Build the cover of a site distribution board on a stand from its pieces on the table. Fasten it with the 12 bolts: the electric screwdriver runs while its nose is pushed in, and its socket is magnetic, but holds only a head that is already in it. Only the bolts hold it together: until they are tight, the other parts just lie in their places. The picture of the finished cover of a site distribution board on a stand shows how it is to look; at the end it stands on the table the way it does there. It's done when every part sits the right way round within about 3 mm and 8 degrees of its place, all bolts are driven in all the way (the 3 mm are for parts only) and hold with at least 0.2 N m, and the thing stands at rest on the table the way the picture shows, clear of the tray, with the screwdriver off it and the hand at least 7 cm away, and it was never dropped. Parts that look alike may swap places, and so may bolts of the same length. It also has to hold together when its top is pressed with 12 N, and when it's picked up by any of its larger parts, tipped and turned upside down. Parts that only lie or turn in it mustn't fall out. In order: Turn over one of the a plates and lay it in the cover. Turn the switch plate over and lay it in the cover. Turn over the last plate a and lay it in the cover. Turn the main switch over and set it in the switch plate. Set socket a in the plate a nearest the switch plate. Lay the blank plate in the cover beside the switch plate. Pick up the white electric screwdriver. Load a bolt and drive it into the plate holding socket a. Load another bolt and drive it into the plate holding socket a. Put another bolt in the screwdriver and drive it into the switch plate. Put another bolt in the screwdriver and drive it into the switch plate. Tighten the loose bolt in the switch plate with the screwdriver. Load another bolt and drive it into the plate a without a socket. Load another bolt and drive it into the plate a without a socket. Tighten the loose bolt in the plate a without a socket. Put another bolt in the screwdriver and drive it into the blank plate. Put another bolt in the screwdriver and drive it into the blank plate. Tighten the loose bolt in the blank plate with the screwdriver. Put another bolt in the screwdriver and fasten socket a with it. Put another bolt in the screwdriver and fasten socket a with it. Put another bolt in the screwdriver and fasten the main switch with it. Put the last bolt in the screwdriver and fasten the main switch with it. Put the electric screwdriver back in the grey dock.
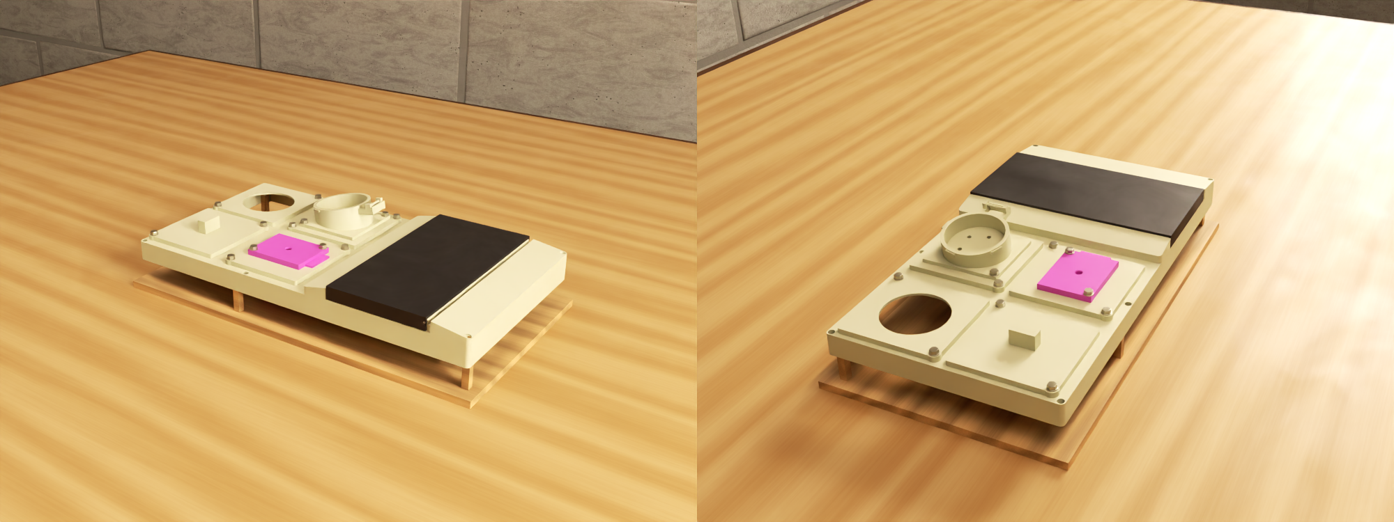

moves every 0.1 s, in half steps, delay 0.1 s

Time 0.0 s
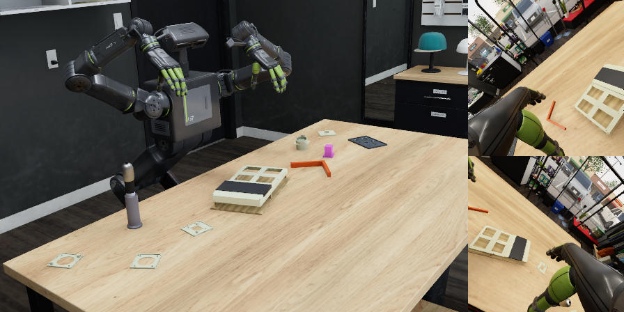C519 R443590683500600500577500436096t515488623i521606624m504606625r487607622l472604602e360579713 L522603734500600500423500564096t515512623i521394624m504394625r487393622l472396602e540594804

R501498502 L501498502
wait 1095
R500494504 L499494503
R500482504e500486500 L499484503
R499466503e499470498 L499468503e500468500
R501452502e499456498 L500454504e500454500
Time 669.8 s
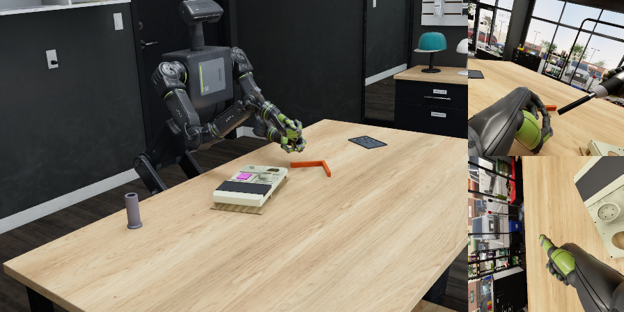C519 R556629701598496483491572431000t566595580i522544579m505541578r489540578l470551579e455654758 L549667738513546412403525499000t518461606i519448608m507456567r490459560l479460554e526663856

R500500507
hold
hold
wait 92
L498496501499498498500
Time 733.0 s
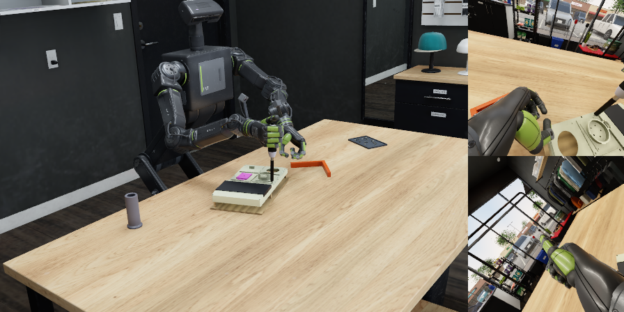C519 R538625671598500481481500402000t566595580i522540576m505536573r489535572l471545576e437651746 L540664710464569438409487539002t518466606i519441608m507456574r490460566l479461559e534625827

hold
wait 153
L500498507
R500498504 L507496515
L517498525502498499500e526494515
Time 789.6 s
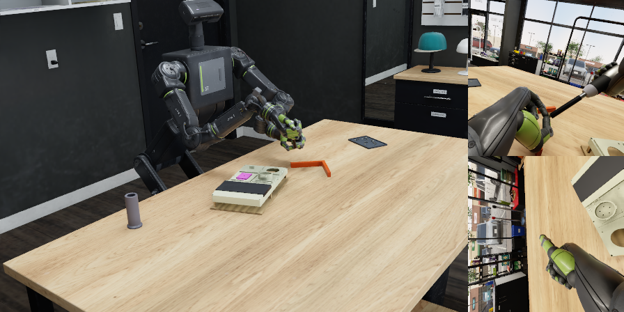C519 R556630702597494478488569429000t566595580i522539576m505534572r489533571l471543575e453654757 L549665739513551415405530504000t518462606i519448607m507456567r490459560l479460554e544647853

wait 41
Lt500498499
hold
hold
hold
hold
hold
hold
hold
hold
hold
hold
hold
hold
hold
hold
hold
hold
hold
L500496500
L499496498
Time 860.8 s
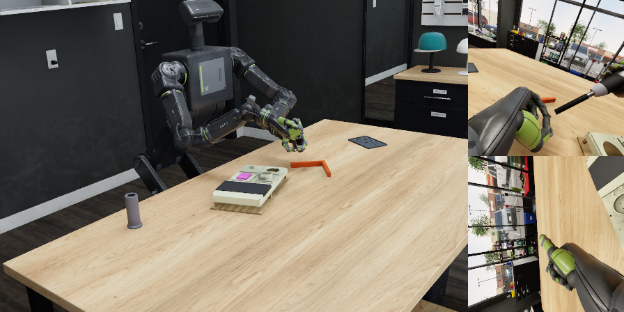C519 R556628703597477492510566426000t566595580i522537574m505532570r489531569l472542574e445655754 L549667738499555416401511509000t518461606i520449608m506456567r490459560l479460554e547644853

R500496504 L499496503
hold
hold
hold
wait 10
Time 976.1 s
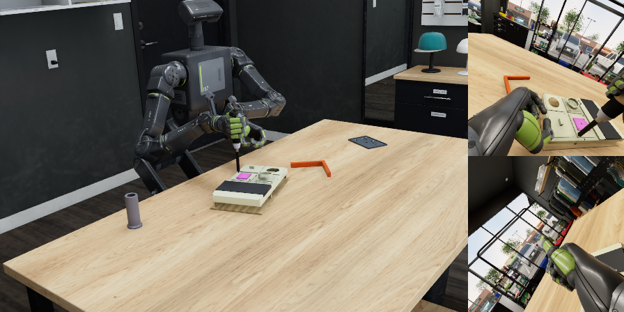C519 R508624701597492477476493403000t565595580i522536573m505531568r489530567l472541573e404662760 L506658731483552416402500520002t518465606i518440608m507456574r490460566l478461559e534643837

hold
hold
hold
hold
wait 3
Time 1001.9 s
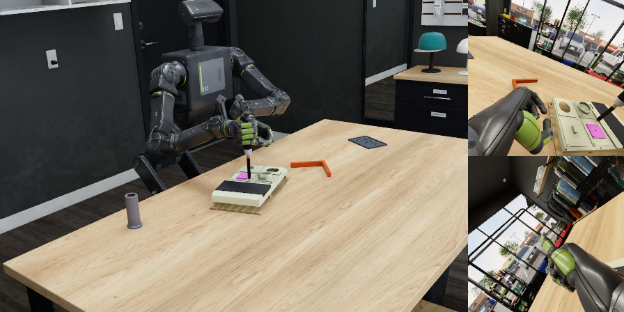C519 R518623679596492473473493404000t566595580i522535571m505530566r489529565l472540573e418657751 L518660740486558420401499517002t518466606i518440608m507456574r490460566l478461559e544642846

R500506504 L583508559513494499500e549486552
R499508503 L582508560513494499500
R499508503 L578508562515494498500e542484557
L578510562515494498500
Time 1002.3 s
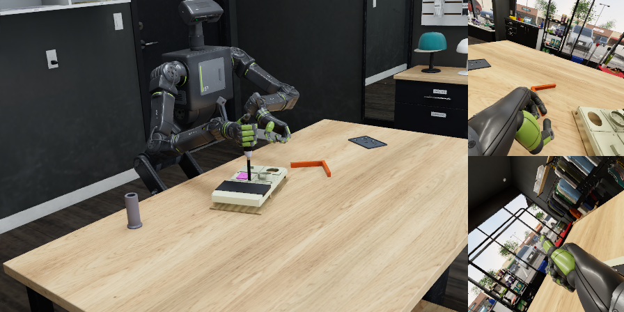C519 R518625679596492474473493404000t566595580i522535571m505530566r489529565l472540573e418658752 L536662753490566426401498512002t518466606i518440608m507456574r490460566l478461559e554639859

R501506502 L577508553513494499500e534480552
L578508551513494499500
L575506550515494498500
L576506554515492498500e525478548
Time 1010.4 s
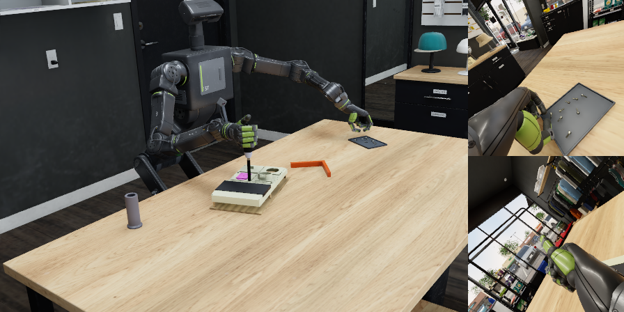C519 R518626679596493474473492404000t566595580i522534571m505530566r489529565l472540572e418658752 L629677820508596474401505486002t518466606i518440608m507456574r490460566l478461559e568620899

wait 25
R497508499 L500498500
R497504499 L500502496
R497502499 L498506489
R497500499 L496514482501498502500
R496498498 L495518480503496501500
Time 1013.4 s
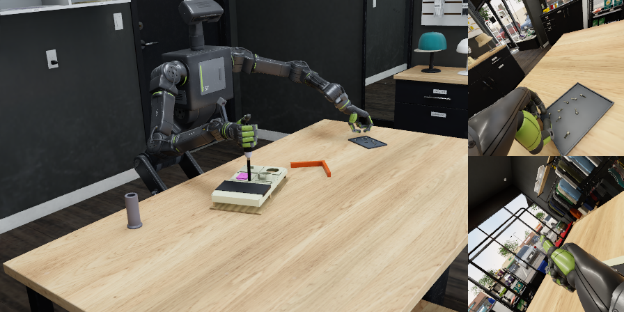C519 R518626679596493474473493404000t566595580i522534571m505530566r489529565l472540572e418658752 L629678819508596474401505486002t518466606i518440608m507456574r490460566l478461559e568621896

R496498490506500499500 L494518483
R495500480512500497500 L495518489
R490502469520500495500e495478477 L496516493
R488504461525500494500 L498514497
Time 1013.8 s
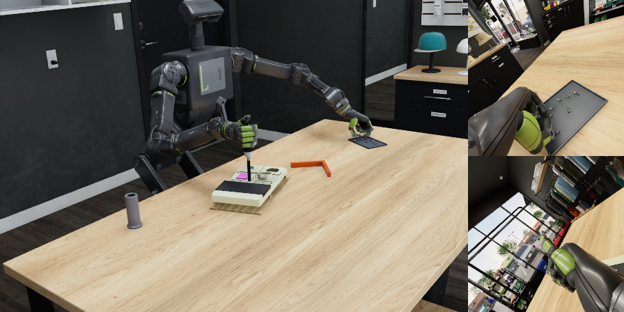C519 R517625676596493473473499404000t566595580i522534571m505529565r489529565l472540572e417655749 L628683815508597476401505485002t518466606i518440608m507456574r490460566l478461559e568623892

R488506458527500495500l500500499 L499508498
R489508455529500494500 L498504501
R488510458527500495500e496468474 L498504501
R490510464525500494500 Lt500496501i501505500
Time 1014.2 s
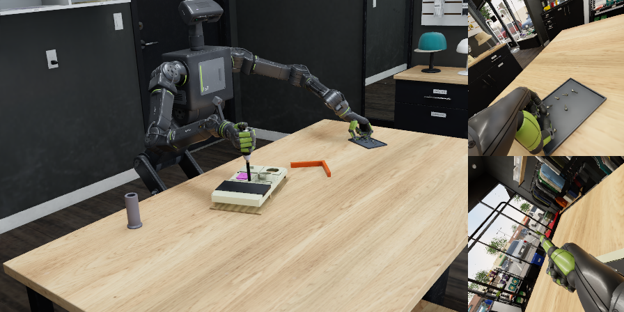C519 R515627666596495472474521406000t566595580i522534571m505529565r489529565l472540572e416648743 L628684815508597476401505485002t518465605i518440608m507456574r490460566l478461559e568624892

R492508475517502497500
R494504487511500498500 Li501505500
R497498495504500500500 Li500505500
R498492497e499490494
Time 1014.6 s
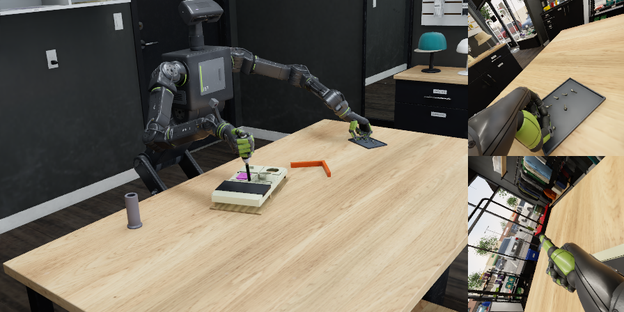C519 R514629661596495471474533409000t566595580i522534571m505529565r489529565l472540572e416646741 L628684814508597475401505485000t518461606i519446608m507456574r490460566l478461559e568624892

R500484496 Lt499499501
R498476497 Lt499501500i500501499
R499476498 Lt500499499i501502498m500500498r500500498l501500498
R501476502 Lm500500497r500500497
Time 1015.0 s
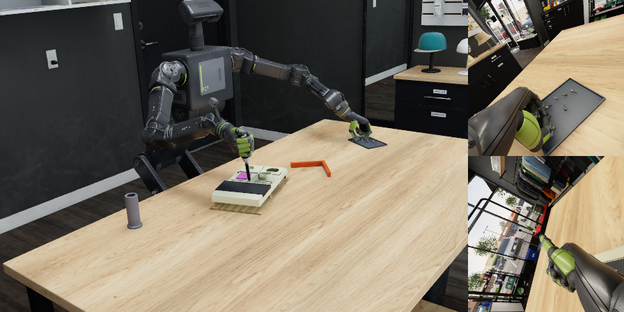C519 R513626660596495471474532409000t566595580i522534571m505529565r489529565l472540572e416643739 L628684814508597476401505485000t518461606i519448608m507456574r490460566l478461559e568624892

R499472503 Li500503499m500500497r500500497l501500497
R498468504 Li500503499m500500497r500500497
R498472504 Lm500500497l500499498
R500482504 Lt500498500m500500497r500499498
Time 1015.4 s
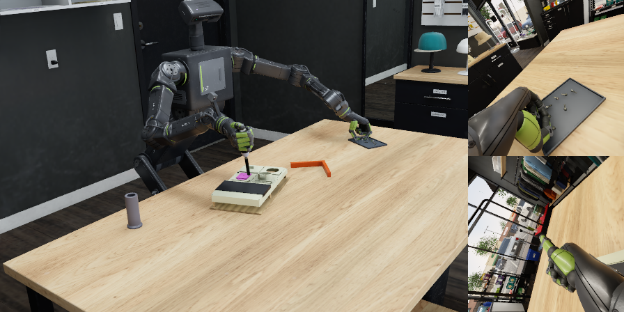C519 R513621660596495471474532409000t566595580i522534571m505529565r489529565l472540572e416641738 L628684814508597476401505485000t518461605i519448608m507456570r490460562l479461556e568624892

R501490502 L499500503l500499499
L499496503r500499499
L499490503l500500499
L499486503r499499499
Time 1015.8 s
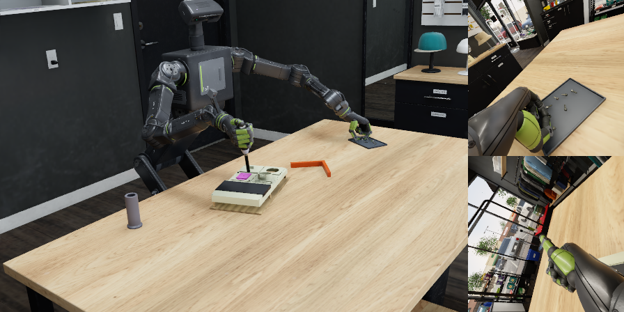C519 R514620660596495471474532409000t566595580i522534571m505529565r489529565l472540572e417641738 L628684815508597476401505485000t518461606i519449608m507456568r490459561l479460555e568623892

L499480503t500498499
L498478504
R498496504 L499480503
L499486503
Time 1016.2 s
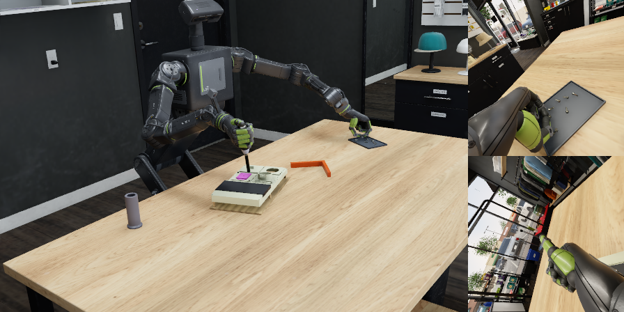C519 R513620660596495471474532409000t566595580i522534571m505529565r489529565l472540572e417641738 L628680815508597476401505485000t518461606i519449608m507456568r490458560l478460554e568622893

hold
L499496503
hold
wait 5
R503492505503500501500 L493496497498500501500
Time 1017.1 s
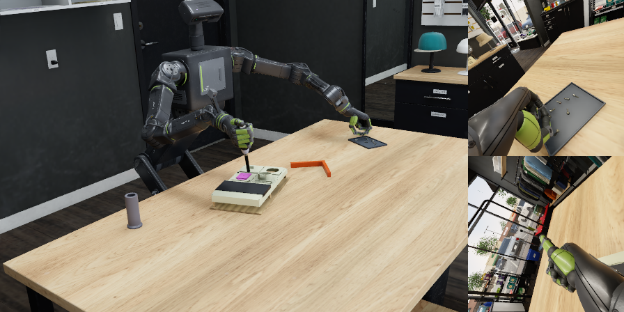C519 R513620660596495471474532409000t566595580i522534571m505529565r489529565l472540572e416641738 L628679815508597476401505485000t518461606i519449608m507456568r490458560l478460554e568622893

R511484510503498498500 L485494491496500500500
R522472517507494496500e514488492 L473492479493502500500i500502499
R533462527510492494500 L460492466490504499500e501500494
R545454536511490491500e531484490 L448490454487506501500
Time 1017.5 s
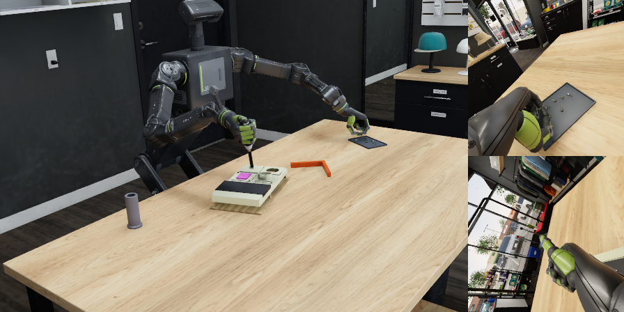C519 R518615663596493474478537410000t566595580i522534571m505529565r489529565l472540572e419640737 L623678810508595471401504486000t518461606i519449608m507456568r490458560l478460554e568622893

R561450545516488488500 L439488446484508501500
R566456546518486487500 L437490443484508501500
R573472549519484486500 L435492444484508501500
R574484548519484486500e555498506 L437488443483508499500
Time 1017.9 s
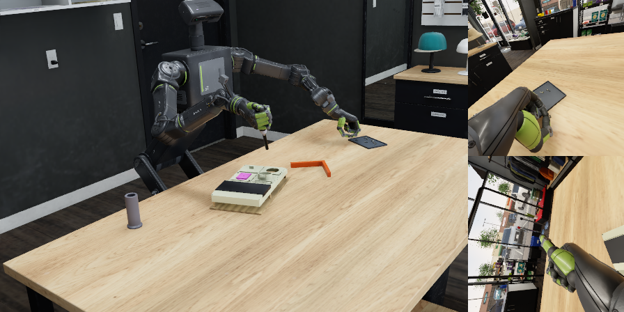C519 R533607673597485483492550414000t566595580i522534571m505529565r489529565l472540572e430638736 L609676797506591460400502491000t518461606i519449608m507456568r490458560l478460554e568624890

R576494552519484486500 L437488440481510500500
R570506549519486486500 L433488438482510502500
R559518543516486488500e537512515 L431486437484508501500e493514466
R540516531513490490500 L432486439483508499500
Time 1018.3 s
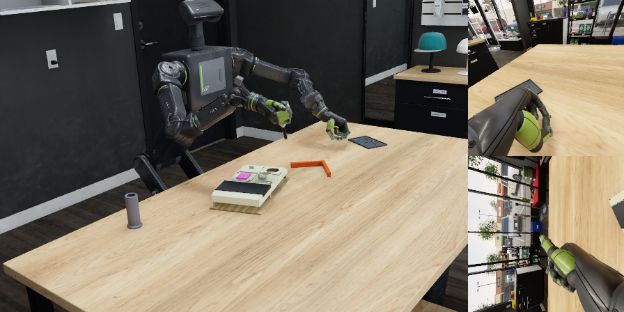C519 R548608683597477491508561421000t566595580i522534571m505529565r489529565l472540572e441640739 L595673783503585448400502498000t518461606i519449608m507456568r490458560l478460554e566628884

R521510520509494495500 L435490439483508499500
R509504511503496498500 L432490439482508502500e485520460
L427490439482508502500
R499498503 L429490438483508499500
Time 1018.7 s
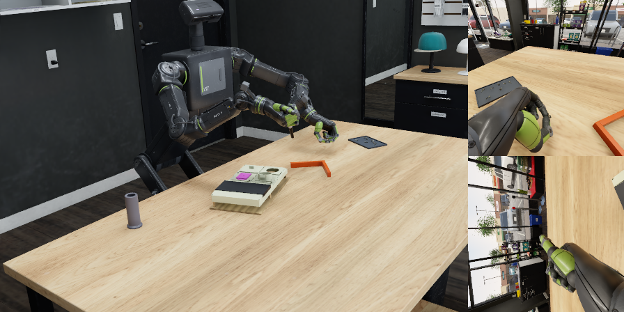C519 R551610686596474493512564424000t566595580i522534571m505529565r489529565l472540572e443641741 L580671768499578437400502503000t518461606i519449608m507456568r490458560l478460554e563633876

L431494437483508499500e478522453
L435492439481508500500
L437492447484508501500
L436490450484508501500t501497498e475518459
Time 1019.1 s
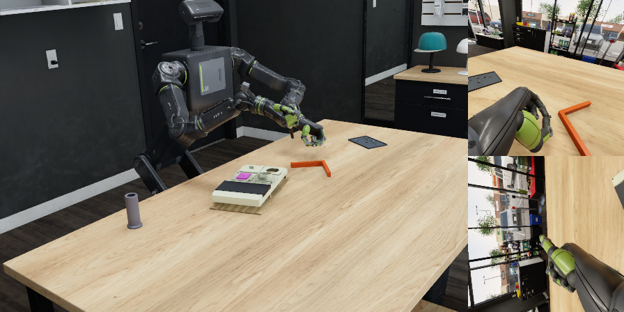C519 R551610686596474493512564424000t566595580i522534571m505529565r489529565l472540572e443641741 L566670754495569428400503509000t518461606i519449608m507456568r490458560l478460554e558638867

L430484444481508500500
L433484445483508499500
L445490452486506499500e472512458
L457492465488504500500
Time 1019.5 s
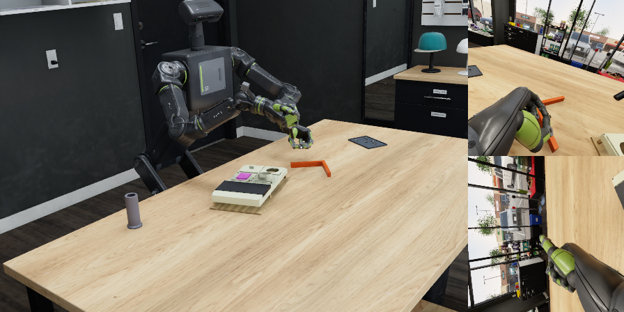C519 R551610686596474493512564424000t566595580i522534571m505529565r489529565l472540572e443641741 L552667742491560421401505514000t518461606i519449608m507456568r490458560l478460554e552641857

L470494478493504500500
L485498491496502500500
L494498499
hold
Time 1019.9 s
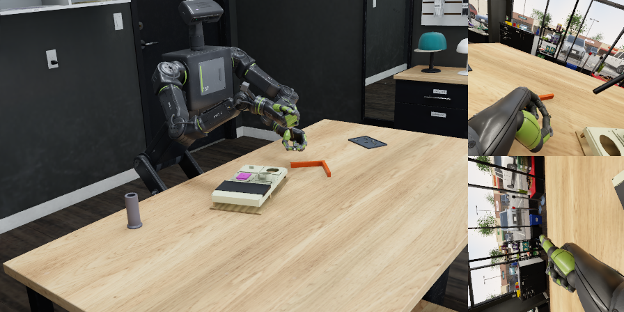C519 R551610686596474493512564424000t566595580i522534571m505529565r489529565l472540572e443641741 L548667738490557419401505516000t518461606i519449608m507456568r490458560l478460554e549642855

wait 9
Li500501499
hold
hold
hold
hold
hold
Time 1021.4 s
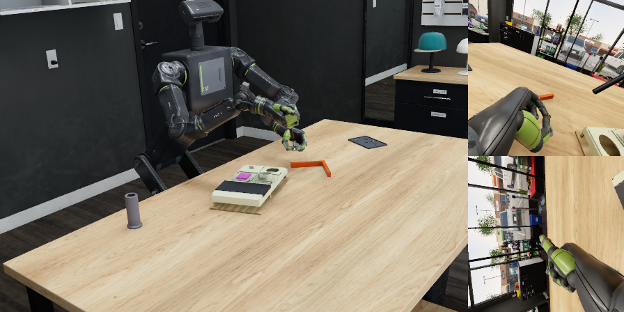C519 R551610686596474494512564424000t566595580i522534571m505529565r489529565l472540572e443641741 L548667738490557419401505516000t518461606i519448608m507456568r490458560l478460554e549642855

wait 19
R500500507501502502500 L501498502499498498500
R503504512 L501498502497496495500
R505514520503504505500 L500500504492492491500
R508526528502508508500 L503502505489488486500
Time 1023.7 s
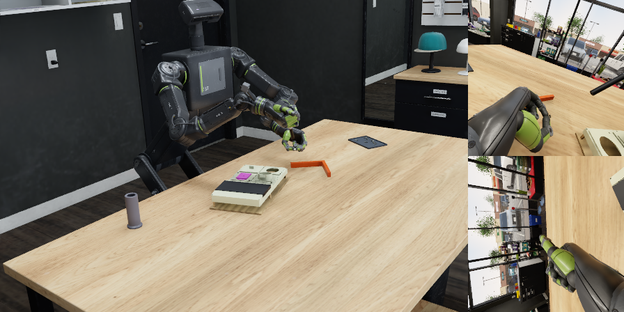C519 R552612688597476492510565424000t566595580i522534571m505529565r489529565l472540572e443642742 L548667738495555417401509512000t518461606i519448608m507456568r490458560l478460554e548644854

R509534537502510511500 L502502503488484484500
R510542543503512512500e525536536 L501500502487484482500e477516486
R512542542503512512500 L499498503489488486500
R513540541502510511500e530534545 L500500504492490491500
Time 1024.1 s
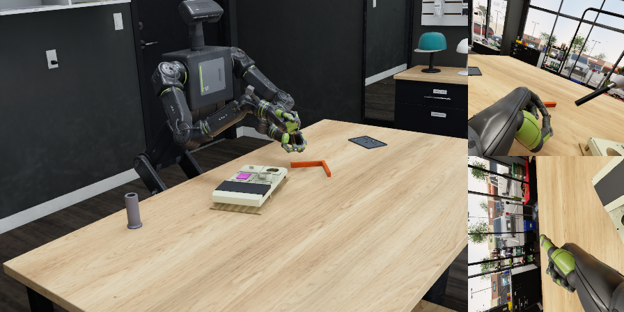C519 R554622695597484483498566425000t566595580i522534571m505529565r489529565l472540572e447650749 L549667738510548413402521501000t518461606i519448608m507456568r490458560l478460554e544648853

R512532535502506508500e528532546 L500498504494494494500
R508526528 L499498503
R502516518501502502500
R500508512
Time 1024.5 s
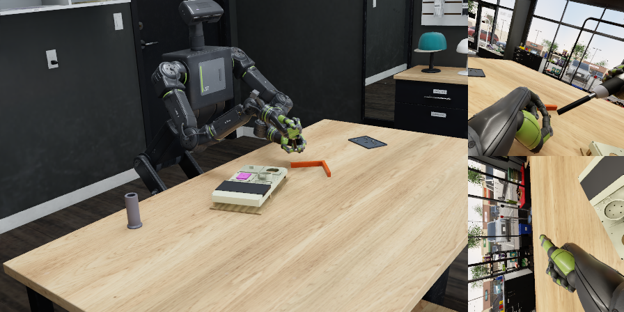C519 R556629701597487480494566426000t566595580i522534571m505529565r489529565l472540572e451655756 L550667739513545412403524497000t518461606i519448608m507456568r490458560l478460554e542649852

hold
R500498504 L499496503
hold
hold
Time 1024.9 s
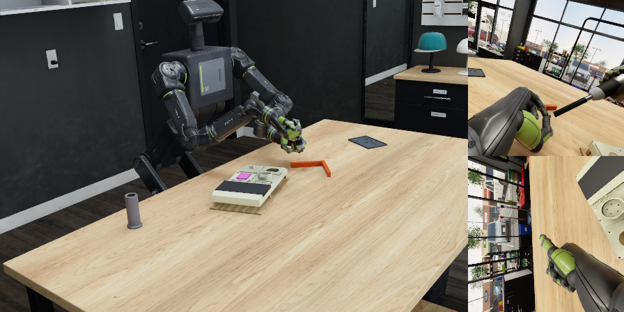C519 R556630701597487480494567426000t566595580i522534571m505529565r489529565l472540572e451656757 L549667739513545412403524498000t518461606i519448608m507456568r490458560l478460554e543649852

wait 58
L499496498
L500496496
L500496496
L498496497
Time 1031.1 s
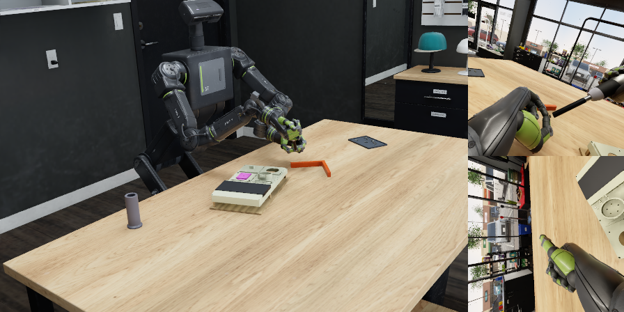C519 R556630701597487480494566426000t566595580i522534571m505529565r489529565l472540572e451656757 L549667738513545412403524498000t518461606i519448608m507456568r490458560l478460554e542648851

L497494499
L498494501
L501496502
L501498502
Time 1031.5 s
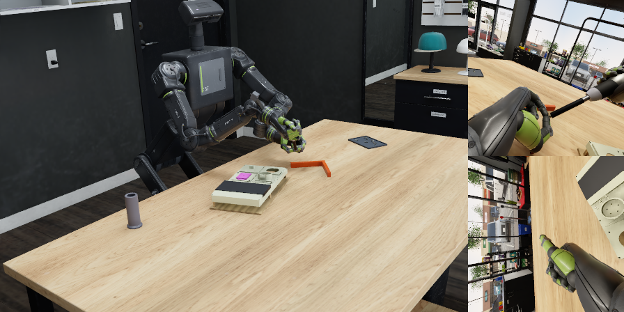C519 R556630701597487480494566426000t566595580i522534571m505529565r489529565l472540572e451656757 L549667737513545412403524498000t518461606i519448608m507456568r490458560l478460554e542648851

L499498503
L498496504
L499496503
L501496502
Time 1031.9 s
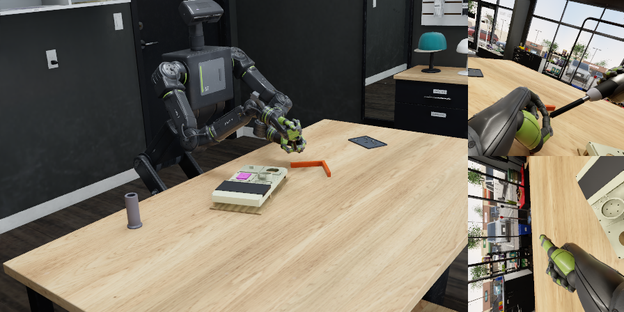C519 R556630701597487480494567426000t566595580i522534571m505529565r489529565l472540572e451656757 L549667737513545412403524498000t518461606i519448608m507456568r490458560l478460554e542648851

hold
L500496500
hold
hold
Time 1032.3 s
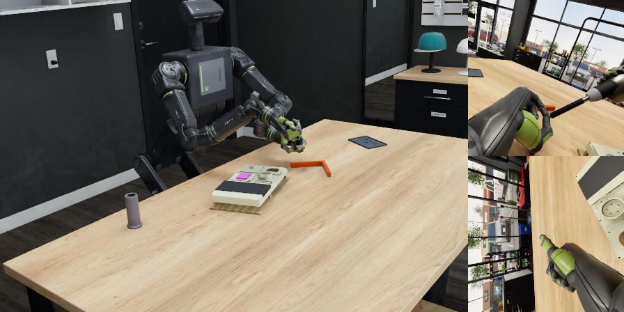C519 R556629701597487480494566426000t566595580i522534571m505529565r489529565l472540572e451656757 L549666737513545412403524498000t518461605i519448608m507456568r490458560l478460554e542648850

L500498504
L501500506
L502502508
L501502509
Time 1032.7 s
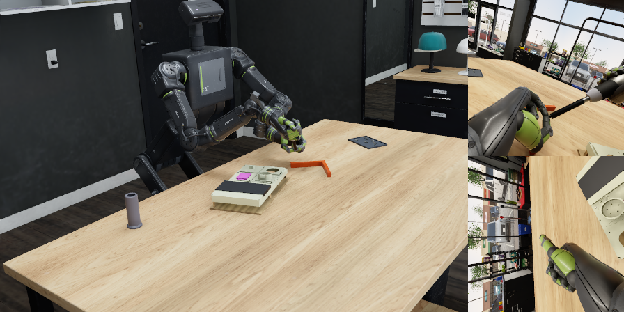C519 R556630701597487480494566426000t566595580i522534571m505529565r489529565l472540572e451656757 L550667737513545412403524498000t518461605i519448608m507456568r490458560l478460554e542648851

hold
hold
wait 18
Lt500498499
hold
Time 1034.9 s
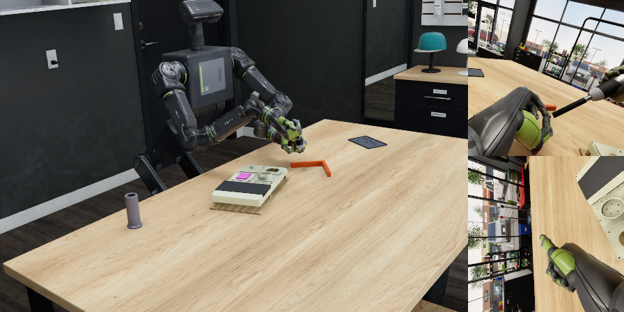C519 R556630701597487480494566426000t566595580i522534571m505529565r489529565l472540572e451656757 L550667738513545412403524498000t518461606i519448608m507456568r490458560l478460554e542649851

hold
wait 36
L498496501
L497496499
L496494498
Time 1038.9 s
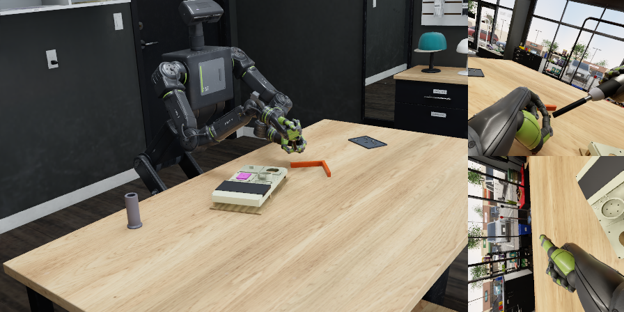C519 R556630701597487480494566426000t566595580i522534571m505529565r489529565l472540572e451656757 L549667737513545412403524498000t518461606i519448608m507456568r490458560l478460554e542649851

hold
L500494500
L500494500
L500496500
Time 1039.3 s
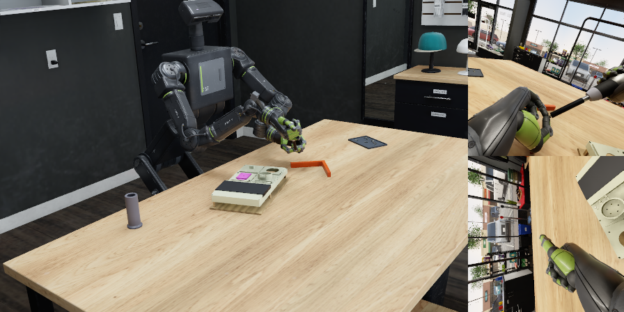C519 R556630701597487480494567426000t566595580i522534571m505529565r489529565l472540572e451656757 L549667737513545412403524498000t518461606i519448608m507456568r490458560l478460554e542648851

hold
L497496502
L497494502
L498494504
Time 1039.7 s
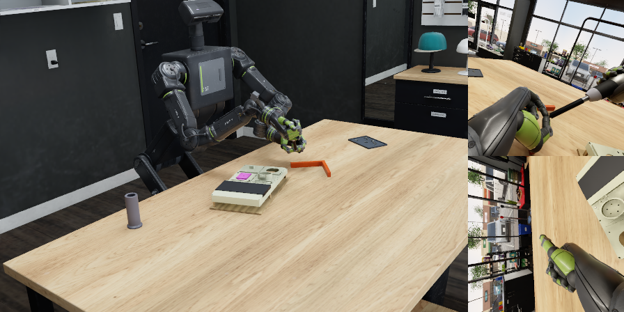C519 R556629701597487480494566426000t566595580i522534571m505529565r489529565l472540572e451656757 L549666736513545412403524498000t518461606i519448608m507456568r490458560l478460554e541648850

hold
L501496502
hold
L500496500
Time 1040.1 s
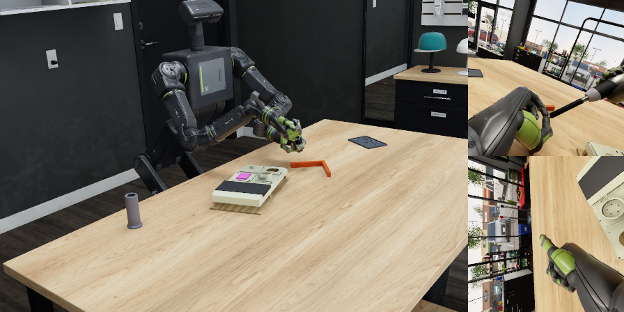C519 R556629701597487480494566426000t566595580i522534571m505529565r489529565l472540572e451656757 L549666737513545412403524498000t518461606i519448608m507456568r490458560l478460554e541648850

hold
hold
L500498504
L501502509
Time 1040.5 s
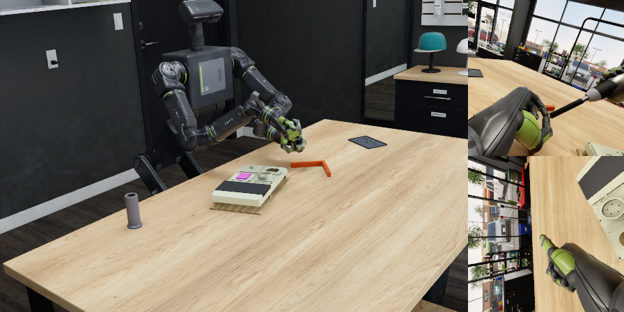C519 R556629701597487480494566425000t566595580i522534571m505529565r489529565l472540572e451656757 L549666736513545412403524498000t518461606i519448608m507456568r490458560l478460554e541648850

L501504509
hold
hold
hold
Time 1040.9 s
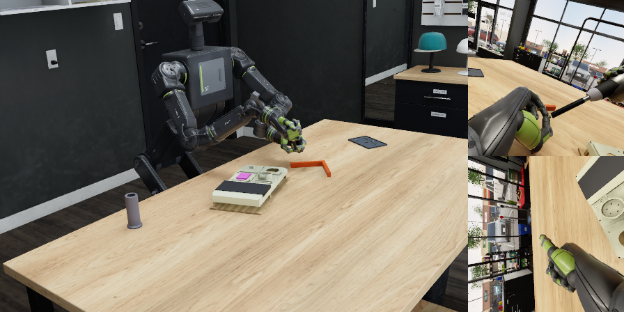C519 R556630701597487480494567426000t566595580i522534571m505529565r489529565l472540572e451656757 L549667737513545412403524498000t518461606i519448608m507456568r490458560l478460554e542649851

hold
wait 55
L499498503499496503500
L499496503498494504500e495498491
L498496501494490506500
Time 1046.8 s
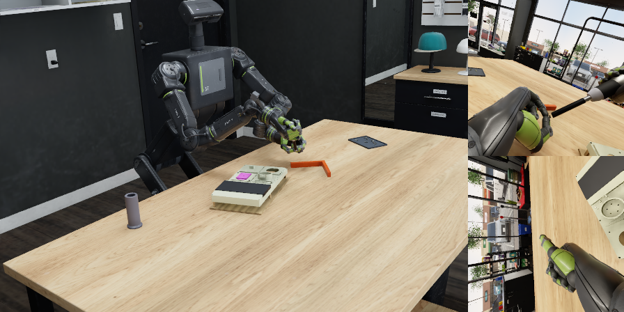C519 R556629701597487480494566426000t566595580i522534571m505529565r489529565l472540572e451656757 L549667737515545412403522495000t518461606i519448608m507456568r490458560l478460554e541649850

L498496501492488510500
L497498502494488509500
L497498502496492505500
L498496501
